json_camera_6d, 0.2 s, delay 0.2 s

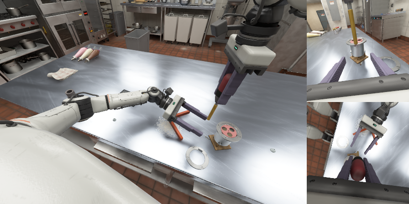R 221 -20 383, 0 71 70, 15 -70 70, 36. L 212 101 513, 84 53 -16, -50 61 -62, 86. Base. Head 30 45. Camera 499, 0 -71 -71
{"right": {"position": [0.221, -0.020, 0.383], "rotation": [-0.989, -0.105, 0.108, 0.151, -0.696, 0.702], "gripper": 0.036}, "left": {"position": [0.212, 0.101, 0.513], "rotation": [0.229, -0.592, -0.772, -0.499, 0.609, -0.616], "gripper": 0.086}, "base": [0.000, 0.000, 0.000], "head": [0.523, 0.786]}

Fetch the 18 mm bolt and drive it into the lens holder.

{"right": {"position": [0.263, -0.009, 0.360], "rotation": [-0.988, -0.106, 0.109, 0.152, -0.695, 0.703], "gripper": 0.026}, "left": {"position": [0.250, 0.115, 0.497], "rotation": [0.183, -0.620, -0.763, -0.501, 0.609, -0.615], "gripper": 0.086}, "base": [0.000, 0.000, 0.000], "head": [0.522, 0.786]}
